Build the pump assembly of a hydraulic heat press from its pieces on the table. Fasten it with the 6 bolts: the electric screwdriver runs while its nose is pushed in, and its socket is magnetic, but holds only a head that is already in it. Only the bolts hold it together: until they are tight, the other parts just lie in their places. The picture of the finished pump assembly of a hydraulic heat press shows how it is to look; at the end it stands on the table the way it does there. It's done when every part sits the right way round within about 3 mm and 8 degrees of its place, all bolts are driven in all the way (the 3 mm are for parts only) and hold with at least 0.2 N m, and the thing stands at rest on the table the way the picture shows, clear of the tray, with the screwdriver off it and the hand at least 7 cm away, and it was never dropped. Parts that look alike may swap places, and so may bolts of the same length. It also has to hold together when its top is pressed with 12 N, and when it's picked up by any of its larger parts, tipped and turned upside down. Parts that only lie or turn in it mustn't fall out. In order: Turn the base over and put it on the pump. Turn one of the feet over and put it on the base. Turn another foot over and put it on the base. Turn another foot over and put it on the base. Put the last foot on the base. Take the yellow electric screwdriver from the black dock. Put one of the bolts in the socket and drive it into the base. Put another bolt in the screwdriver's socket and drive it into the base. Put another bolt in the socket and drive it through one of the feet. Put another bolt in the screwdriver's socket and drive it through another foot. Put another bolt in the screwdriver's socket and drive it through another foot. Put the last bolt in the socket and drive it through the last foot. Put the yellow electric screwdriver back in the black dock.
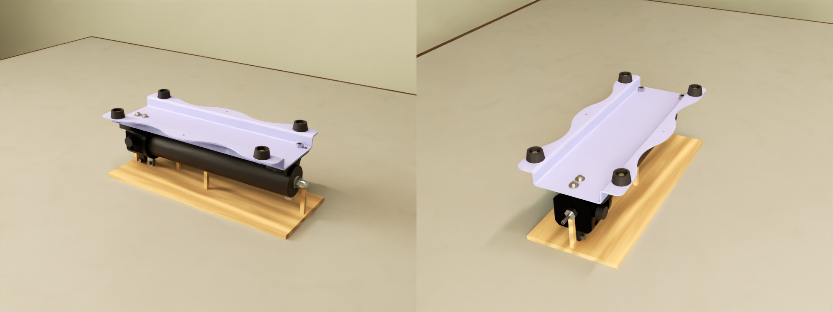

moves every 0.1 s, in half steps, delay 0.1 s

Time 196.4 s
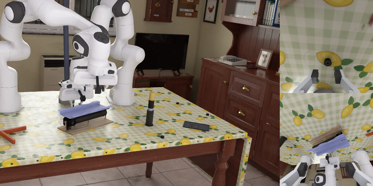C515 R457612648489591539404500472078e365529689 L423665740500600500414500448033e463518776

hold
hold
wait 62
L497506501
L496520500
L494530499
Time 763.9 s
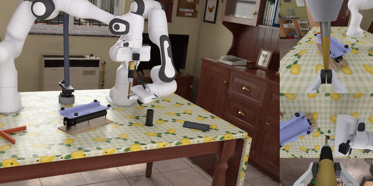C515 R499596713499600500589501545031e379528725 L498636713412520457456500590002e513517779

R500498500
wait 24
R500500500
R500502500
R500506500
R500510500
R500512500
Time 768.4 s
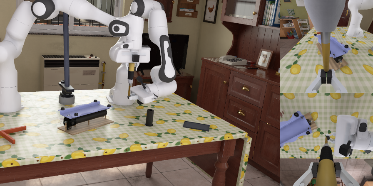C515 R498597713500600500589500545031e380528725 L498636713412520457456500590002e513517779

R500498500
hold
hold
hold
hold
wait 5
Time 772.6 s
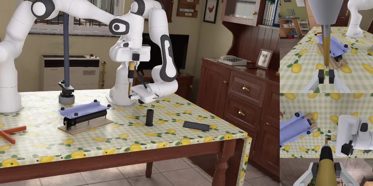C515 R498595713499600500589501545031e379528725 L500635714412520457456500590010e514517780

R446462473 L522490509479504489500
R424466464 L523486507464506482500
R409472459 L522484504455508478506
R403484456 L522482500450508475500
R403492456499500502500 L521482499450508475504
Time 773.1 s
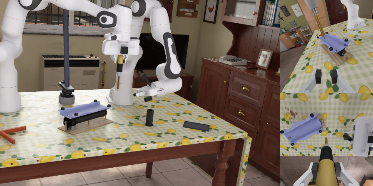C515 R480587705500600500589500545031e365517723 L507631716413520455463532587020e514516783

R404498454 L520480496452508476500
R405500453 L519478494453508474505
R405504453 L519476494451508473500
R407508454 L519474494451508473504
R409512454 L518474491453508474500
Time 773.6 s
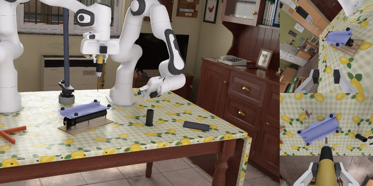C515 R453588691500600500589500545031e339509723 L512625715414520452485579560033e511514787

R408516452 L514474489453508474505
R405520453 L513474491453508474500
R404526454e431500499 L513472491453508472504
R407530458 L513474488453506472500
R413536463 L513476488452506471505
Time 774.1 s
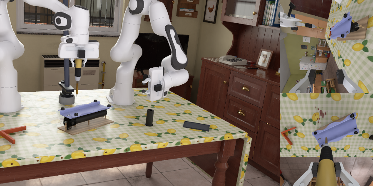C515 R428594679500600500589500545031e321508723 L516618712416519450511598519042e508513789

R428542469 L513476488452508471500
R449544477 L515474487453508472504
R474540489 L513474488453508472500
R492528498497500501500 L513474488453506472505
R498512499 L512474490454506471500
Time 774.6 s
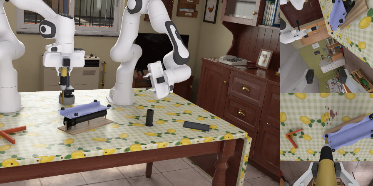C515 R416604674499600500589501545031e316508724 L519612710417519447534591478056e506512791

R500500500 L512474490454508471500
L513474488454508471500
L513474488454506471500
L514474489453506470500
L513476491453506470500
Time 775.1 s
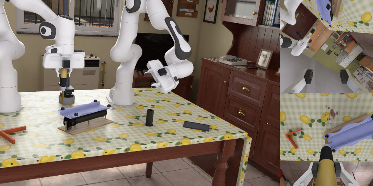C515 R416605674499600499589501545031e316508724 L522605707419518445554560441056e504511793

L513478491455506469500
L513476491457506470500
L515476492457508470500
L514480494462506474500
L512486495471504481500
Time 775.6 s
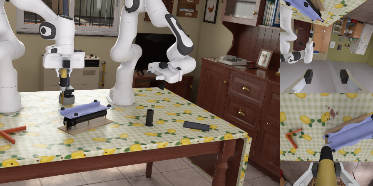C515 R416605674499600499589501545031e316508724 L526599704420518442560513421056e502510795

L506492496483502489500
hold
L500498500498500499500
hold
L500500500
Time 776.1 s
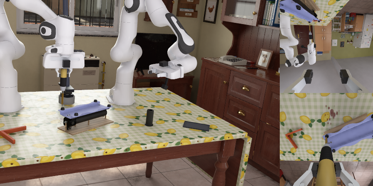C515 R416605674499600499589501545031e316508724 L527597704421517442559500419056e502510795

hold
hold
hold
hold
hold
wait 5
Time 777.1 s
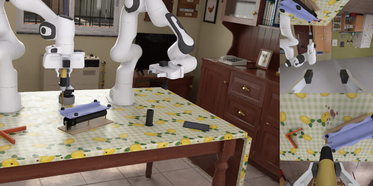C515 R416605674499600499589501545031e316508724 L527598704421517442559500420056e502510795

hold
hold
hold
hold
hold
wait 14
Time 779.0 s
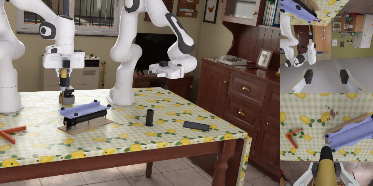C515 R416605674499600499589501545031e316508724 L527598704421517442559500420056e502510795

hold
hold
hold
hold
hold
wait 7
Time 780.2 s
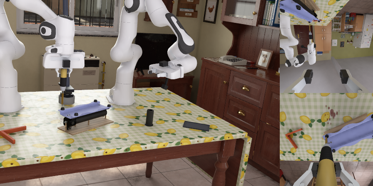C515 R416605674499600499589501545031e316508724 L527598704421517442559500420056e502510795

hold
hold
hold
hold
hold
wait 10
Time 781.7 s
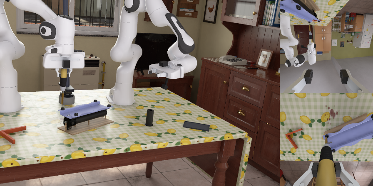C515 R416605674499600499589501545031e316508724 L527598704421517442559500420056e502510795

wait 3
R502502501
R503510499
R504514502
R502512501
R502508501
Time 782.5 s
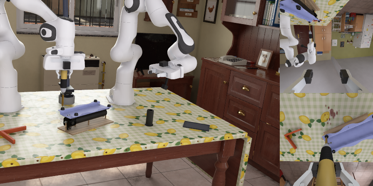C515 R417607674499600499589501545031e318508724 L527598704421517442559500420056e502510795

hold
R500502500
hold
hold
hold
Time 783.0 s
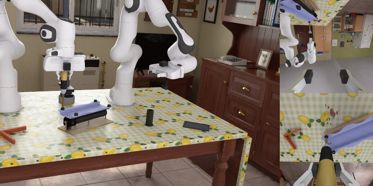C515 R417609674499600499589501545031e319508723 L527598704421517442559500420056e502510795

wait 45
R499502502
R498506504
R499506502
hold
R500500500
hold
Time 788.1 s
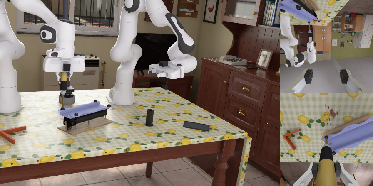C515 R416610675499600499589501545031e319508723 L527598704421517442559500420056e502510795

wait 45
R501498498
R501496498
hold
R500500500
R500502500
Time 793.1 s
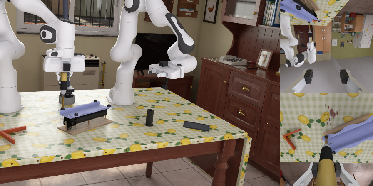C515 R417610675499600499589501545031e319508723 L527598704421517442559500420056e502510795

hold
R500500500
hold
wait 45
R500504500
R500506500
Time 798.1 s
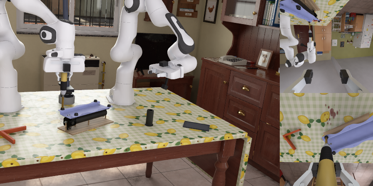C515 R417610675499600499589501545031e319508723 L527598704421517442559500420056e502510795

R500510500
hold
R500508500
R500508500
hold
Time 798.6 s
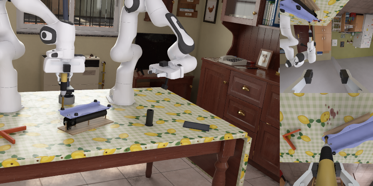C515 R417611674499600499589502545031e320508723 L527598704421517442559500420056e502510795

R500510500
hold
hold
hold
R499510502
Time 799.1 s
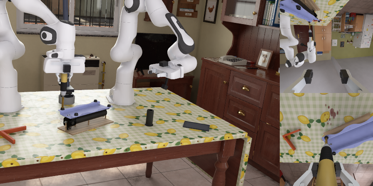C515 R417611674499600499589502545031e320508723 L527597704421517442559500420056e502510795

hold
R500510500501500498500
R498510499
hold
hold
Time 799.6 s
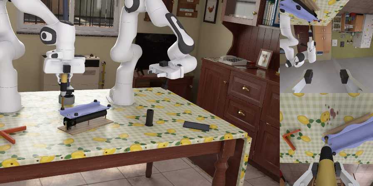C515 R417611674499600499589501545031e320508723 L527597704421517442559500420056e502510795

hold
R499510502
hold
hold
R500510500
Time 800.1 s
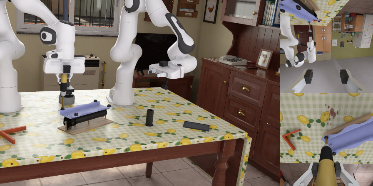C515 R417612674499600499589501545031e320508723 L527597704421517442559500420056e502510795

hold
R499512502
R499510502
hold
hold
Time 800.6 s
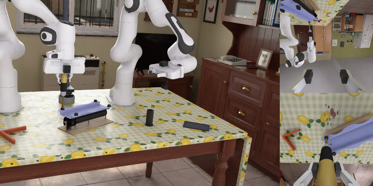C515 R417612674499600499589502545031e321508723 L527597704421517442559500420056e502510795

hold
R499510502
hold
hold
R500510500
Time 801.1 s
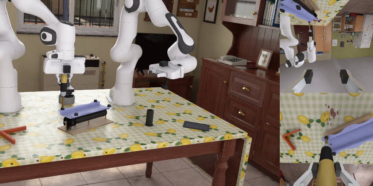C515 R417612674499600499589502545031e321508723 L527597704421517442559500420056e502510795

hold
hold
R499510502
hold
hold
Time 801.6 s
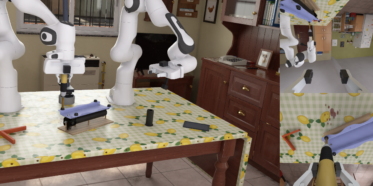C515 R417612674499600499589502545031e321508723 L527597704421517442559500420056e502510795

hold
R499510502
hold
R500510500
hold
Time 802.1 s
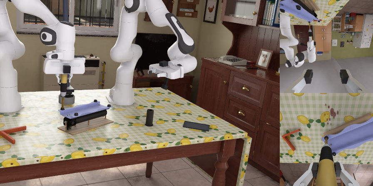C515 R417612674499600499589502545031e321508723 L527597704421517442559500420056e502510795

hold
R499510502
hold
hold
Re534498553
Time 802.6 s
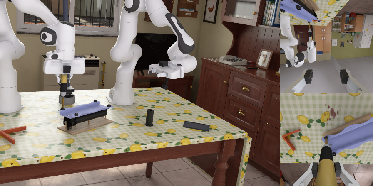C515 R417612674499600499589502545031e321508723 L527597704421517442559500420056e502510795

hold
hold
hold
hold
hold
hold
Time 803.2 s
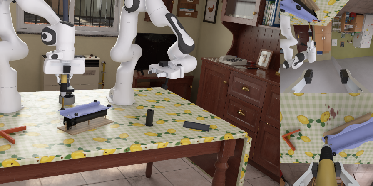C515 R417612674499600499589502545031e325508730 L527597704421517442559500420056e502510795

hold
hold
hold
hold
hold
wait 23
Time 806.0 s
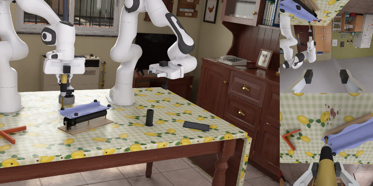C515 R417612674499600499589502545031e325508730 L527597704421517442559500420056e502510795

hold
hold
hold
hold
hold
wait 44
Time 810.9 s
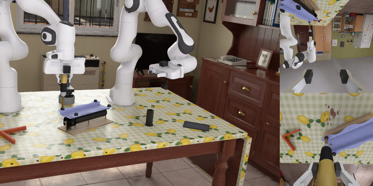C515 R417612674499600499589502545031e325508730 L527597704421517442559500420056e502510795

hold
hold
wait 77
R499506502
R499498502
R499488502
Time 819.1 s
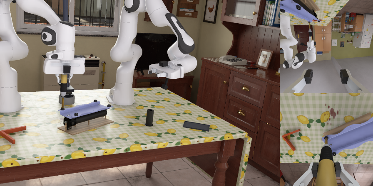C515 R417612674499600499589501545031e325508730 L527598704421517442559500420056e502510795

R500482500
R502476501502496501500
R504470500500490500500
R512468499500478500500
R524464496500464500500
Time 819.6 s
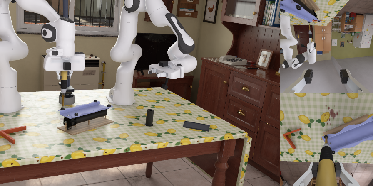C515 R417607675499600499588501548031e323508731 L527598704421517442559500420056e502510795

R536464496500454500500
R545468496500450500500
R553474497500448500500 L493500496
R555478496500446500500 L477498488
R557480497500446500500 L454496479
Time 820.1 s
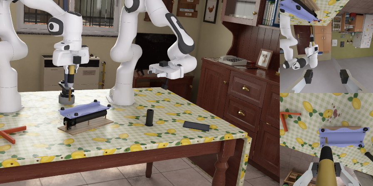C515 R427599674499600499560501580031e327508728 L527598704421517441559500420056e502510795

R556482495500448500500 L431496472
R558486495500448500500 L414498466
R558488495501448498500 L407498463
R559488498501448498500 L407498462
R558488495500448500500 L407496462
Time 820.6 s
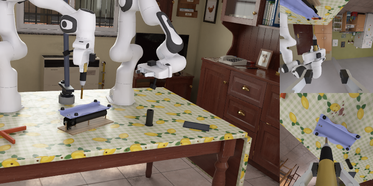C515 R442595673499600500513501599031e338509722 L508597696421517442559500419056e494509796

R557488497500446500500 L408496461
R557488497500446500500 L410496457
R557486497501448498500 L415498455
R555486496500450500500 L426498456
R547486495500456500500 L440500463
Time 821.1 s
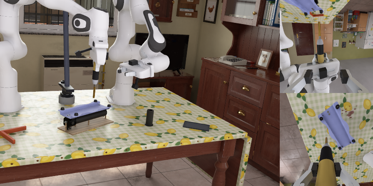C515 R457592672499600500464500593031e350512717 L484596685420517442559500419056e488508797

R535488497500468500500 L457500470
R521492497499480497500 L473498478
L490498488
R503498499
R500496500500500500500 L500500500
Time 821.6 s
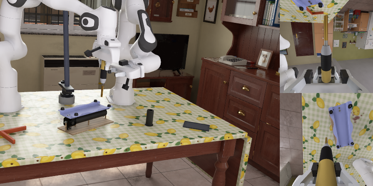C515 R465590672499600500440500580031e356514715 L474596678421517442559500419056e487509794

hold
hold
hold
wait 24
L488502492
L471506481
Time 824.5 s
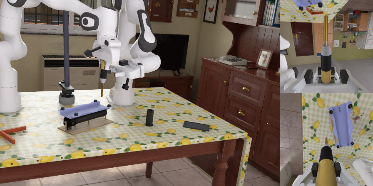C515 R465590672499600500440500580031e356514715 L474596678421517441559500420056e487509794

L460506473
L458504468500500500490
L466502474
R500500500 L478500482
L491500491
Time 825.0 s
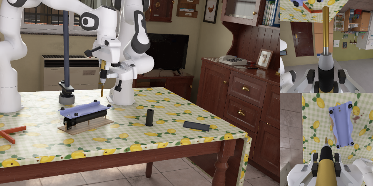C515 R466590672499600500440500580031e356514715 L465597671420517442559500419046e489510789

hold
hold
L500500500500500500460
L500500500500500500460
L502500501502498501468
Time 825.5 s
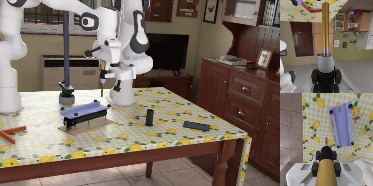C515 R466590671500600500440500580031e356514715 L464597670420517442559500419032e489510788

hold
L501500498500500500500
L501500498
hold
hold
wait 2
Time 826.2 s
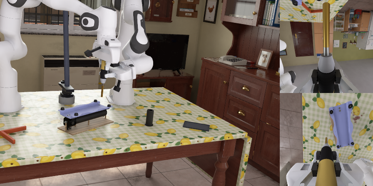C515 R466590672500600499440500580031e356514715 L464597670420517442559500419031e489510788

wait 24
R499500502500500500525
hold
hold
hold
hold
hold
R501500498
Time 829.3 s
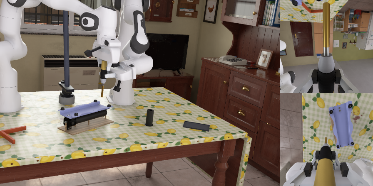C515 R466590672500600499440500580056e356514715 L464597670421517442559500419031e489510788

R501488498 L512502508
R498472499 L529506519500502500500
R500458500 L553510533500504500500
R502452501 L570512544500508500500
R500450500 L581512549501508498500
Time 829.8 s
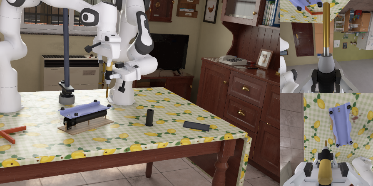C515 R466583672500600499440500580056e355514715 L472599675420517443558500418031e489510789

R496448496 L582510550500508500500
R476454486 L582508554500508500500
R452460476 L583508557500508500500
R431472468 L585508558500508500500
R420488463 L587514559502510501500
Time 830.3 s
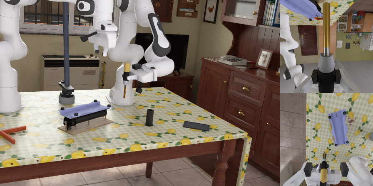C515 R459571668500600499440501580056e350512717 L493602689416518449552500415031e494510792

R414500457 L587516559502510501500
R412506456 L587516559501508498500
R416506458 L586522556501508498500
R420506458 L581528554500508500500
R436504466 L572540547502508501500
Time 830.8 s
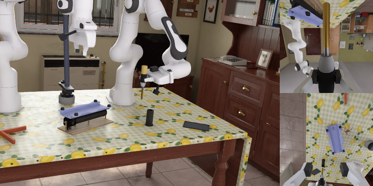C515 R436572657500600499440500580056e336509721 L516607705413519455546500411031e503511791

R453502477 L566550542502508501500
R474502489 L546552529
L521542515500504500500e540518487
L504526504
hold
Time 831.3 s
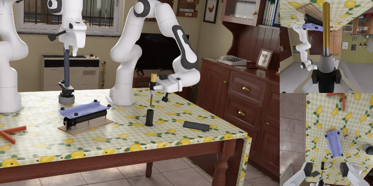C515 R428572653500600500440500580056e331508723 L528618713410519460541500409031e517516785

hold
R500500500
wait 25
L500502500500500500506
L500516500
L498532499499500502500
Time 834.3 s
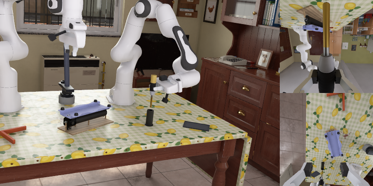C515 R428572653499600500440500580056e331508723 L528619713411519460541500409031e518517785

L498550499
L501562498
L501564498
L500558500
L499544502
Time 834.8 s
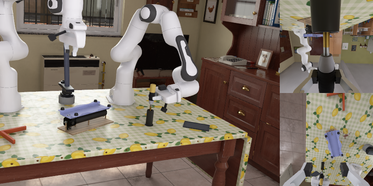C515 R428572653499600499440500580056e331508723 L528634712410518460541500409032e526523779

L499532502
L500516500
hold
hold
hold
